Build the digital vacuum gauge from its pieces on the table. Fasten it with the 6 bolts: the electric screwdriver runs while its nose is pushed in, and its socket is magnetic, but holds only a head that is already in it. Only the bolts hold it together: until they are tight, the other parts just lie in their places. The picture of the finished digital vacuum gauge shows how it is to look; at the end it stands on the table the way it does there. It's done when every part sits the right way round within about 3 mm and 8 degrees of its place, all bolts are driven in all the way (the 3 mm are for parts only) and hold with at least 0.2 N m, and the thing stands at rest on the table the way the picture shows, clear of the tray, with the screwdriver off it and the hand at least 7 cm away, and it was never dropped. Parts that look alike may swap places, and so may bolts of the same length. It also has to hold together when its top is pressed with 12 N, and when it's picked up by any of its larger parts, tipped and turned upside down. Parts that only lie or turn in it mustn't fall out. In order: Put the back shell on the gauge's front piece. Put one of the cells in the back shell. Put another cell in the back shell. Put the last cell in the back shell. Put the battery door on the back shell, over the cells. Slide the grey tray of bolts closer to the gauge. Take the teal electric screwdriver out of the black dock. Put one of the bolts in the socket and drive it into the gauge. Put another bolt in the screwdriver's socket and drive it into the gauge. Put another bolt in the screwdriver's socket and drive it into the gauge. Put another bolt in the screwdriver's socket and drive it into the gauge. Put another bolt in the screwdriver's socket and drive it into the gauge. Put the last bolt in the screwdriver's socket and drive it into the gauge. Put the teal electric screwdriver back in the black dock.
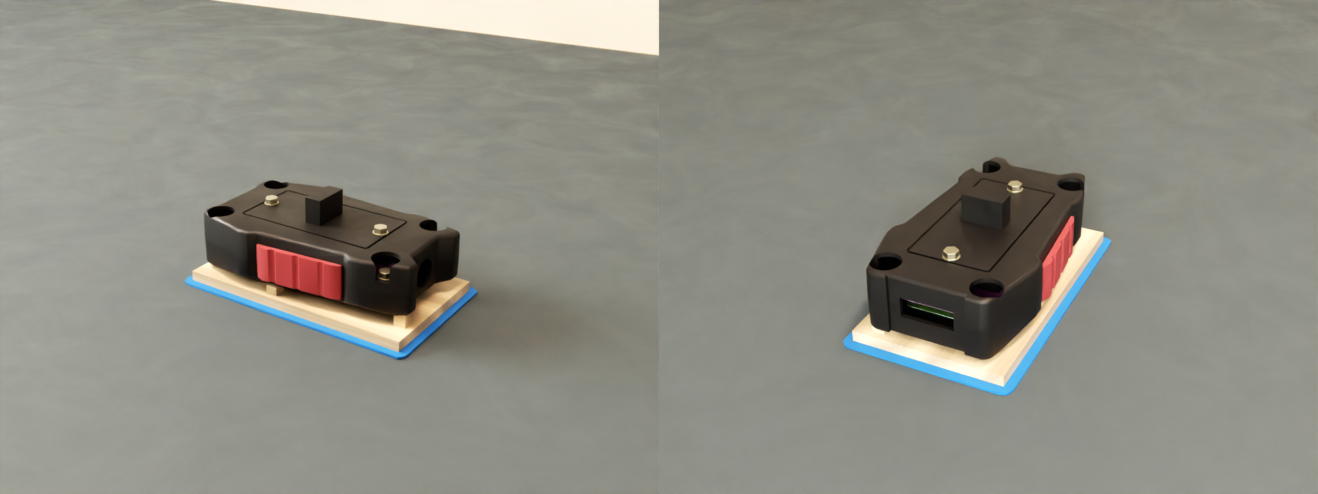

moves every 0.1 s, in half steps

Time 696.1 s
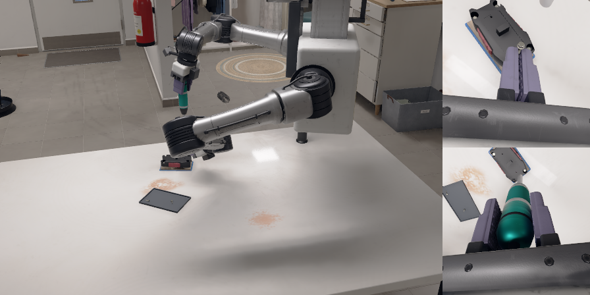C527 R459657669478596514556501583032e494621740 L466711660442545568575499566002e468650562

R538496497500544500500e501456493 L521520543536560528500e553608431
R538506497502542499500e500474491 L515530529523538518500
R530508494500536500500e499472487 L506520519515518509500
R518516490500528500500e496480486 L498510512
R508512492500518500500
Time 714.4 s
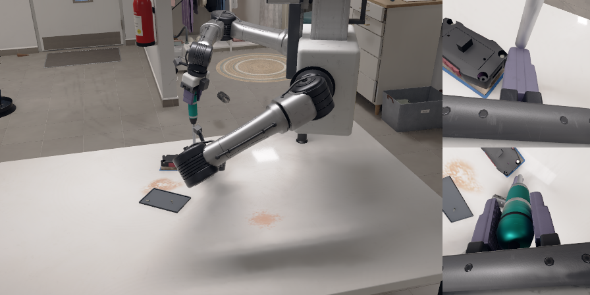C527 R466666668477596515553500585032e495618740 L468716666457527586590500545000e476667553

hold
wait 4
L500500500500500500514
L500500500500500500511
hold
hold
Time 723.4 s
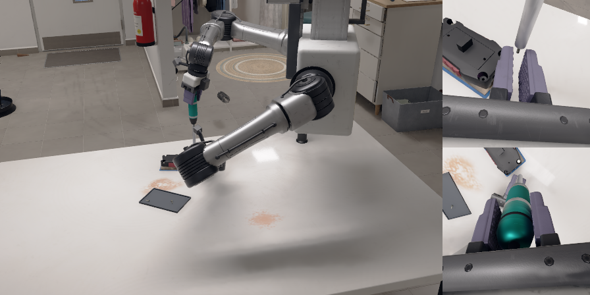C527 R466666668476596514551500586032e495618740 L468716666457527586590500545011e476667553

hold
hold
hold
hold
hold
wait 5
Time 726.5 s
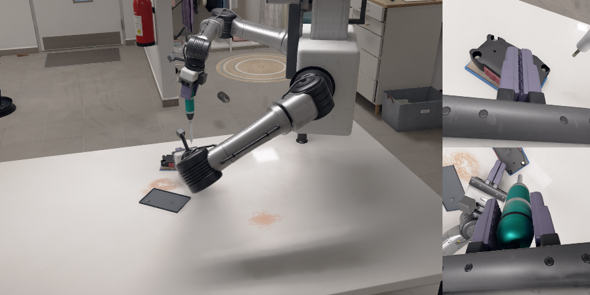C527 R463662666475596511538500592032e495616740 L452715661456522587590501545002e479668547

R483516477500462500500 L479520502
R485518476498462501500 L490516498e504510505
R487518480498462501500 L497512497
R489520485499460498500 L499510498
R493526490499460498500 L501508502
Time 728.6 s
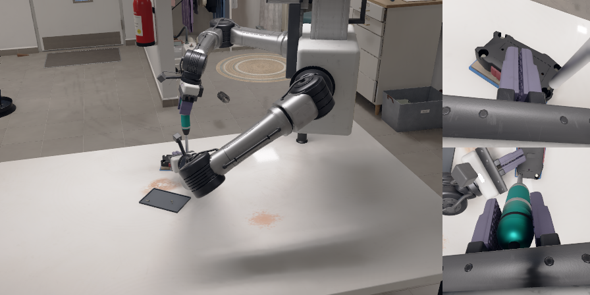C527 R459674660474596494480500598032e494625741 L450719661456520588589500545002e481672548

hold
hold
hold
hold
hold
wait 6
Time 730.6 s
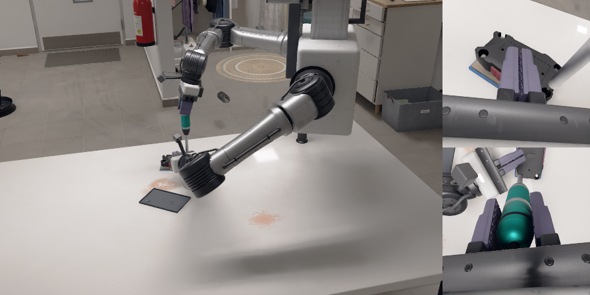C527 R459674660474596494480500598032e494625741 L450719661456521588589500545002e481672548

R501518497
R502514499e500502500
R502508499
R502506499
R502504499
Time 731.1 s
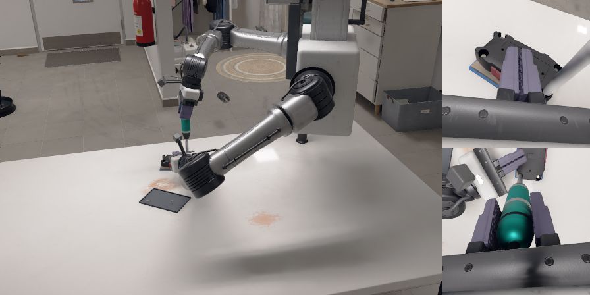C527 R460678659474596494480500598032e494627740 L450719661456521588589500545002e480672548

hold
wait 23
R501500502
hold
R501502502
hold
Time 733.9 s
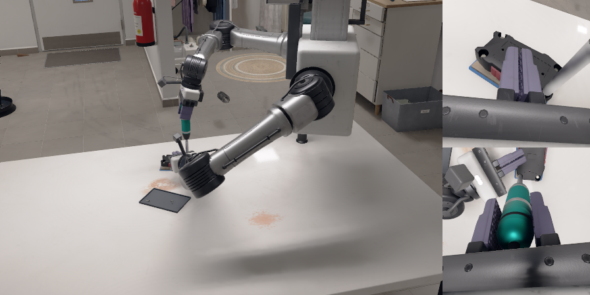C527 R459678660474596494479500598032e494627740 L450719661456521588589500545002e480672548

R501500502
R499500503
R500500504500500500500
hold
R501500502
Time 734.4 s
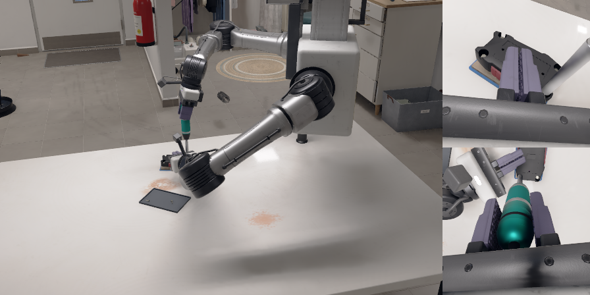C527 R459678660474596493479501598032e495628741 L450719661456521588589500545002e480672548

hold
hold
R502500499
R503502497
hold
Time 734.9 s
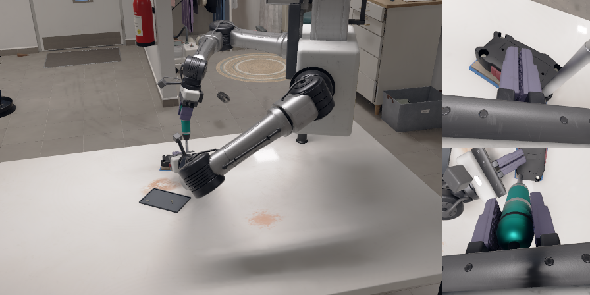C527 R459679660474596494479501598032e494628741 L450719661456521588589500545002e480672548

hold
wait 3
R502500499
Re501546502
hold
hold
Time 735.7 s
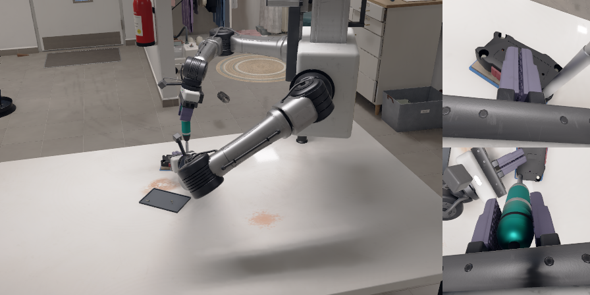C527 R460679660474596494479501598032e494634741 L450719661456521588589500545002e480673547

hold
hold
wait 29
R500500500
R500504500
R502510499
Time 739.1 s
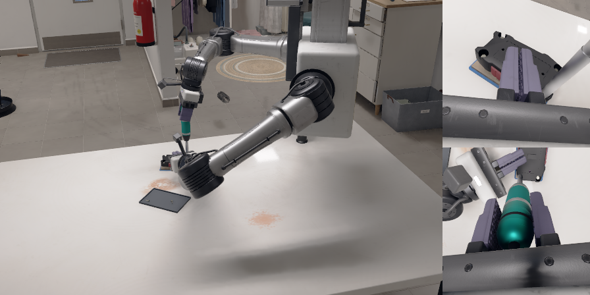C527 R459680660474596494479501598032e494634741 L450719661456521588589500545002e480673547

R502512499
R502514499
hold
hold
hold
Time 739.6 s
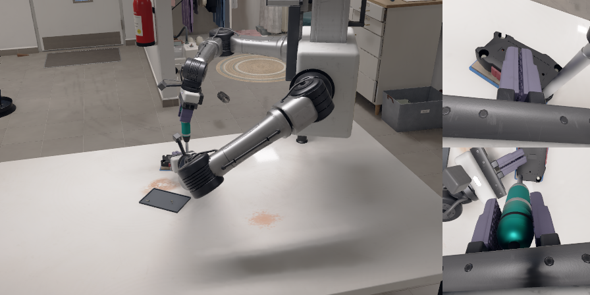C527 R459681660474596494479501598032e494635741 L450719661456521588589500545002e480673547

hold
hold
R503510501
hold
hold
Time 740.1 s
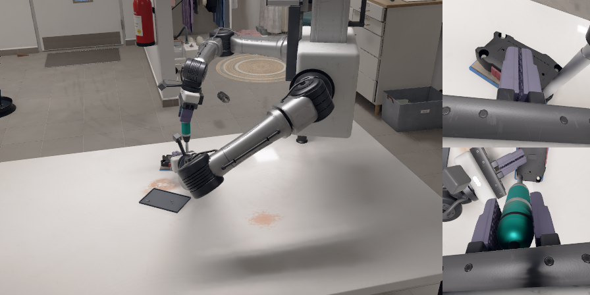C527 R459681660474596494479501598032e494635741 L450719661456521588589500545002e480673547

hold
R502510499
hold
hold
hold
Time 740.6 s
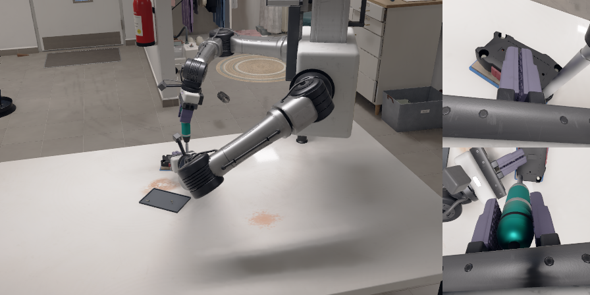C527 R459681660474596494479501598032e494635741 L450719661456521588589500545002e480673547

hold
Re503536501
hold
hold
hold
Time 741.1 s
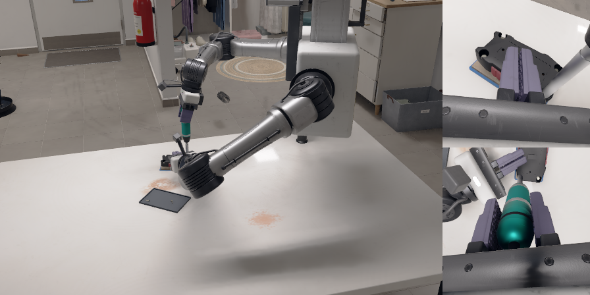C527 R459681660474596494479501598032e494639741 L450719661456521588589500545002e480673547

R503510501
hold
hold
R502510499
hold
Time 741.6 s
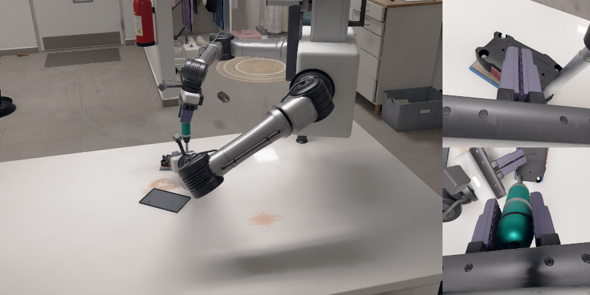C527 R459681660474596494479501598032e495639741 L450719661456521588589500545002e480673547

hold
hold
hold
R503510501
hold
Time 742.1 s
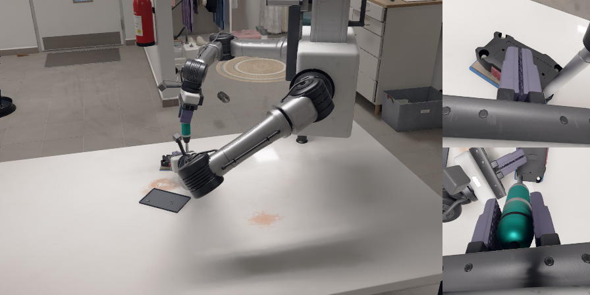C527 R459682660474596494479501598032e495639741 L450719661456521588589500545002e480673547

hold
R502510499
hold
hold
hold
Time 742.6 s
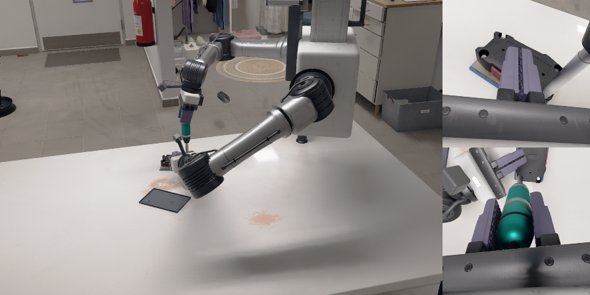C527 R459682660474596494479501598032e494639741 L450719661456521588589500545002e480673547

hold
R503510501
hold
hold
R502510499
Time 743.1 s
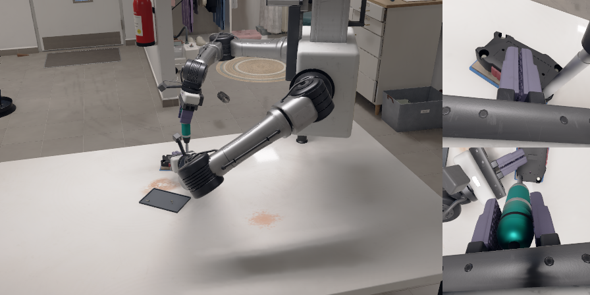C527 R459682660474596494479501598032e495639741 L450719661456521588589500545002e480673547

hold
hold
R503510501
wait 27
R502508499
R500502500
R501498502
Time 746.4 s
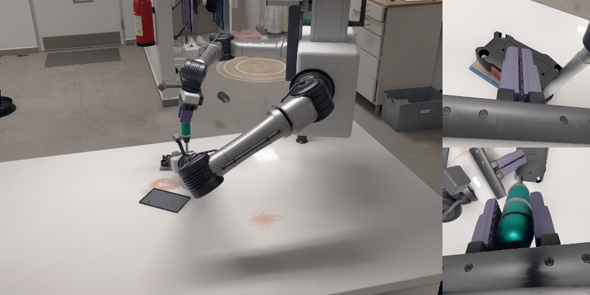C527 R459681660474596494479501598032e494639741 L450719661456521588589500545002e480673547

R503494501
R502488499
R501480497
R500468500
R502458499
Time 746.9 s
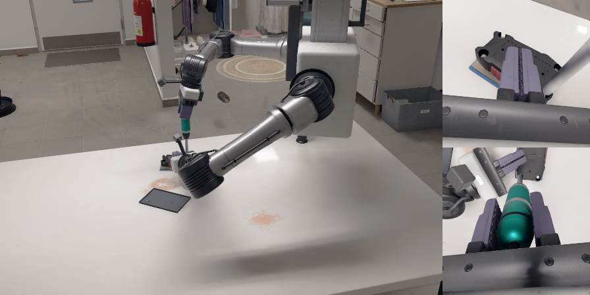C527 R459676660474596494479501598032e494637741 L450719661456521588589500545002e480673547

R504440500 L503502492499500498507
R504418498 L503490477
R503414497 L504482455497498499500
R498430496 L505484426496496500500
R497456497 L505494421491488495500e510460443
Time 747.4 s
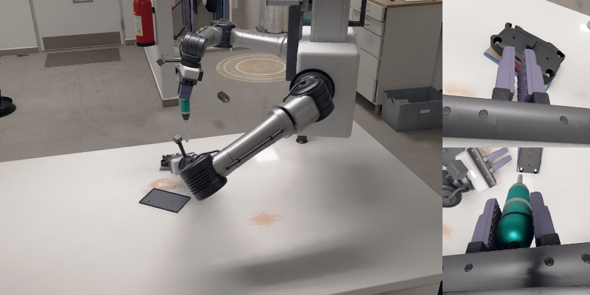C527 R460658659474596494480501598032e494627740 L451716649454523586588500547008e482669539

R499480498 L504504444484474487500
L498504470475462483500e460432524
L493506479470454476500
L492510473467442469500
L498512466466432462500
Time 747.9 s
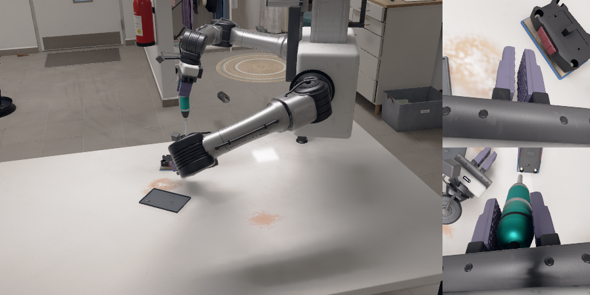C527 R460656659474596494479501598032e494625739 L451717639433553553561498579008e475654542

L505512465471428458500
L505508467476426456500
L507506471483426457500
L508506473491426458500e488500538
L509506474498426460500
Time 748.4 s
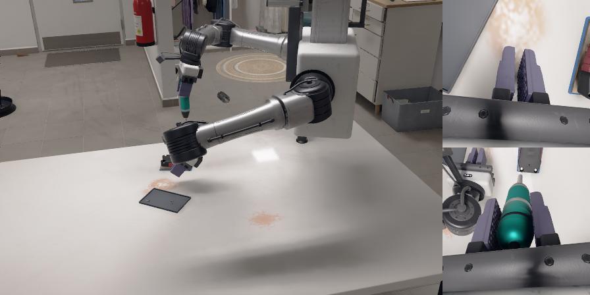C527 R460656659474596494479501598032e494625739 L452720631444583500498499600008e469651554

L509504476504426463500
L509504481508426468500
L510502483510428472500
L510502483513428475500
L508502483515428478500
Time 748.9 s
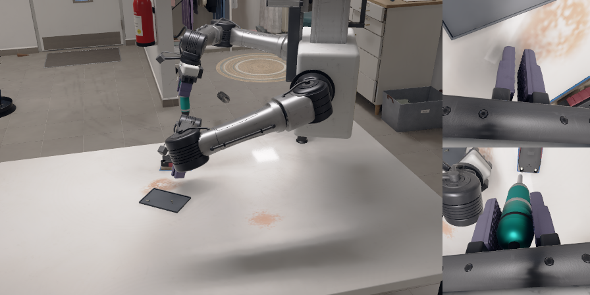C527 R460656659474596494479501598032e494625739 L454720626476595481436499576008e471656555

L506502484516428482500e512518482
L506502484516428487500
L504502485516428491500
L503504486517428493500
L503502486516428497500
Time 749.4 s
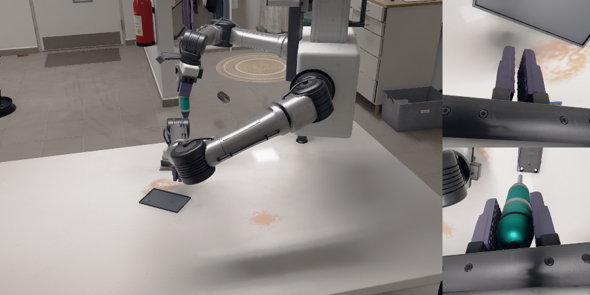C527 R460657659474596494479501598032e494625739 L456721622497599488402500519008e475662548

L501500487514428498500
L501500487513428501500
L499502487512426502500e518510470
L499500487510428502500
L499500487509428505500
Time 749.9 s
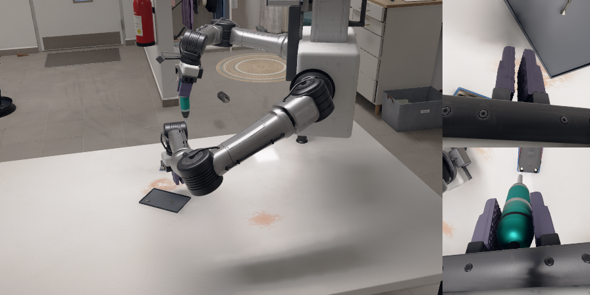C527 R460656659474596494479501598032e494625739 L456721618500600499411500454008e480666541

L501500487507428506500
L501502487506428504500
L498500486504428505500
L497502484502426506500
L496502482502426506500
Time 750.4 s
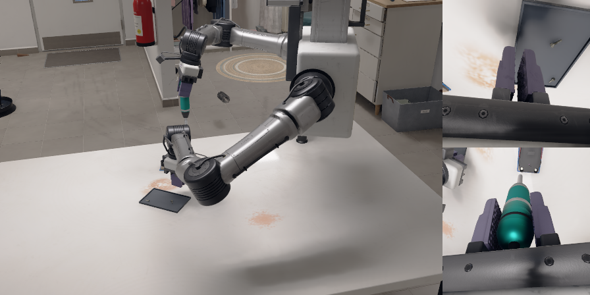C527 R460656659474596494479501598032e494625739 L456721613494600501460499408008e484670536

L496502482502428504500e510508489
L499502483501428502500
L497500484501428502500
L496500482499428503500e506504493
L496500482499428503500
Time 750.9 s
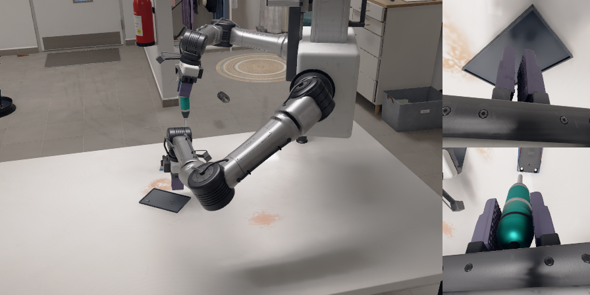C527 R460657659474596494479501598032e494625739 L455721608492600497526499403008e487672533

L496498482499428503500
L496502482500426500500e507508497
L495502483500426500500
L493502483500428500500
L495502483498428501500
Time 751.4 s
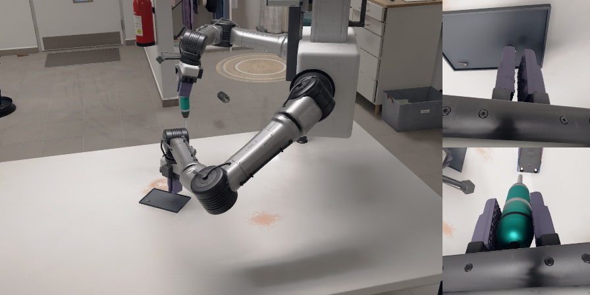C527 R460656659474596494479501598032e494625739 L454721604495600493581500441008e489675533

L494504481498428501500
L493506479500428500500
L493508479500428500500
L493510479500428500500e511510495
L494514481500434500500
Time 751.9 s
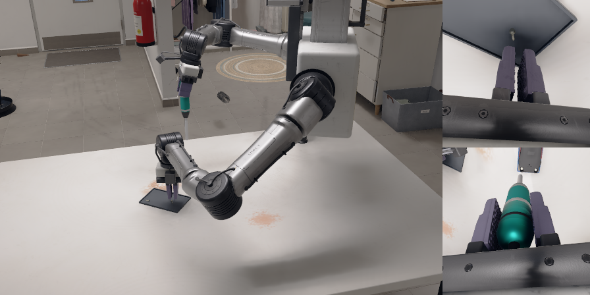C527 R460656659474596494479501598032e494625739 L453723599501600491600499505008e492679532

L494520487500452500500
L498524496498472501500e512524508
L498516501498486501500
L499506503500496500500
hold
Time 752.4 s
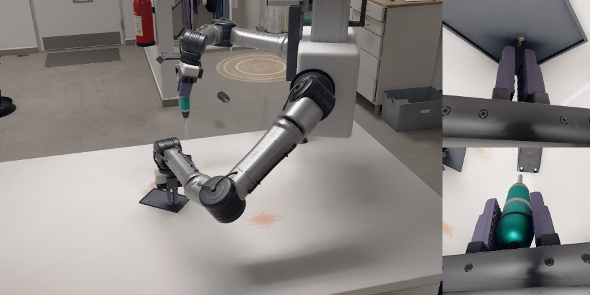C527 R460656659474596494479501598032e494625739 L453727598503600491597500524008e494683533

L499498498
hold
L500500500
hold
hold
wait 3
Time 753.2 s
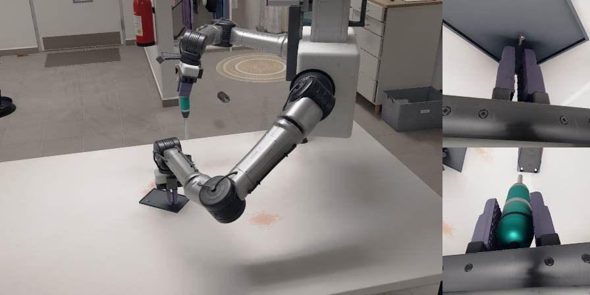C527 R460656659474596494479501598032e494625739 L453727597503600491597500523008e494683533

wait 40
L501506502
L501516502501498502500
L503518503
L503514501
L501510502
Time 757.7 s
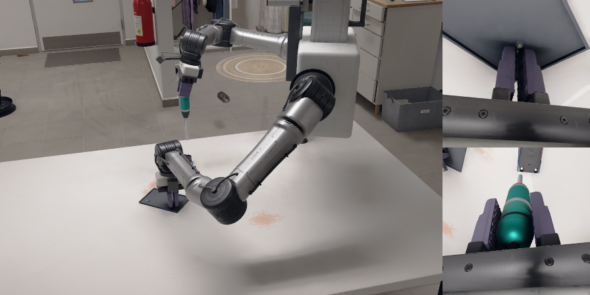C527 R460657659474596494479501598032e494625739 L453730598502600491597500524008e495684534

L501508502
L501506502
hold
hold
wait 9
L501506502500498500492
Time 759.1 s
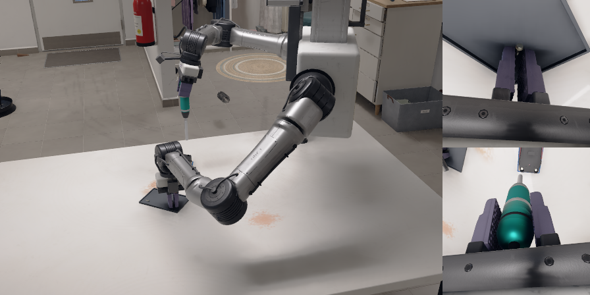C527 R460656659474596494479501598032e494625739 L453731598502600492597500524008e495685534

hold
hold
hold
hold
L497506499498500501500
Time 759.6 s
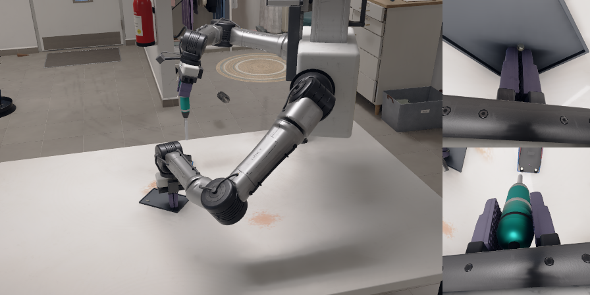C527 R460656659474596494479501598032e494625739 L453731598502600492597500525002e495685534

hold
hold
hold
hold
hold
hold
hold
hold
hold
hold
hold
L502506499
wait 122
L502504499
L501494497499502498500
L501478497499506498500
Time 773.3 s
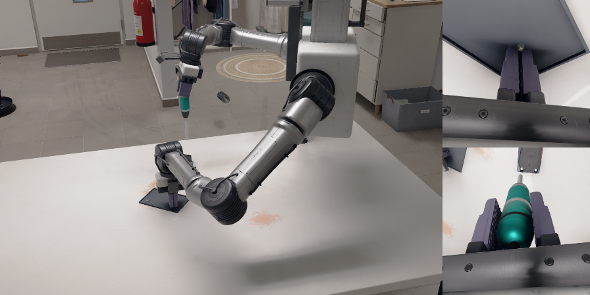C527 R460656659474596494479501598032e494625739 L453730598502600491597500524002e495684534

L503468503500526500500
L507468512500550500500
L511478519500566500500
L513486525500572500500
L513492525500572500500e484482503
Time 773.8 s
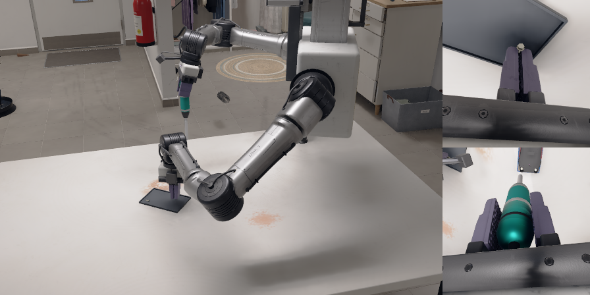C527 R460656659474596494479501598032e494625739 L455724601498600491598500479002e493681533

L514494527500572500500
L513496525500574500500
L513498525502574499500
L513498525502572499500
L514500522501572497500
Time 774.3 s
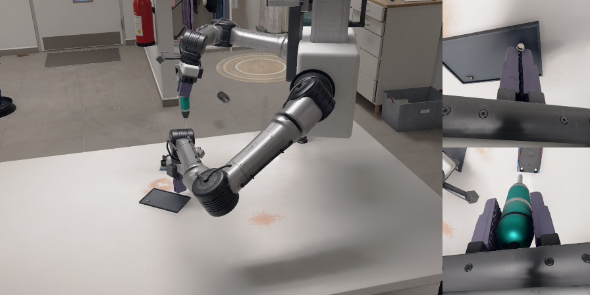C527 R460656659474596494479501598032e494625739 L459723608493600495563500422002e489677534

L513500520499574498500e488482503
L511498521502574499500
L510498522501572497500
L511498521501572497500
L514498522501572497500
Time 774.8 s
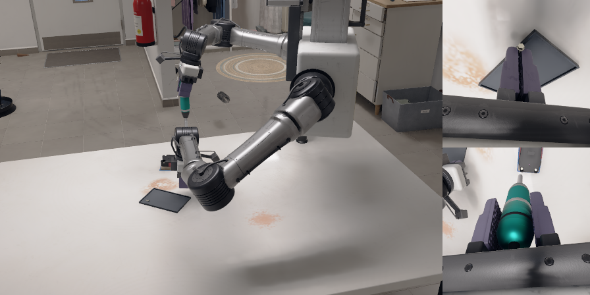C527 R460657659474596494479501598032e494625739 L462723614493600500499500400002e487674535

L515498520498572496500
L512498519498574496500
L512500517498574494500e483480512
L512500517498572494500
L512500519496572495500
